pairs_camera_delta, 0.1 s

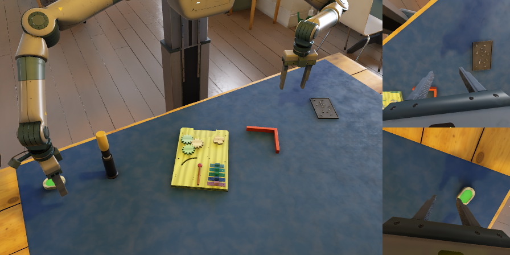R -466 204 1105, 0 72 69, -61 -55 57, 66. L 446 -185 1382, 1 72 69, 100 -4 3, 82. Base. Camera 1736, 0 -72 -69

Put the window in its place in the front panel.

R: position x=-36 y=-23 z=+31 rotation rx=+0.1 ry=+13.6 rz=+13.0 | L: position x=+0 y=+0 z=+0 | base forward=+0 left=+0 turn_left=+0.0
